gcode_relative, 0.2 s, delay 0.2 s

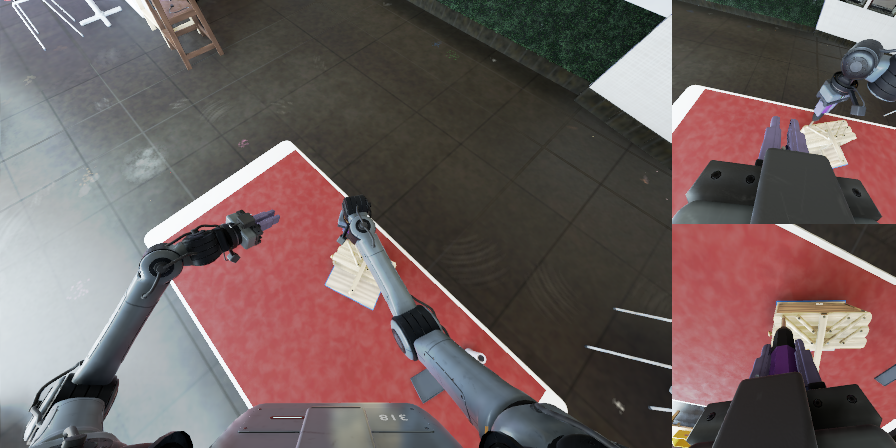R 505 -58 305, -1 0 -100, -28 -96 0, 31. L 480 190 504, 60 -60 -53, -71 -71 0, 13. Base. Head 0 69. Camera 216 0 1125, 36 0 -93, 0 -100 0

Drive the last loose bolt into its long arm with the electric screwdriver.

T1 G91 G1 X-0.5 Y-0.1 Z-1.2 A0.0 B0.0 C0.0 S21.5
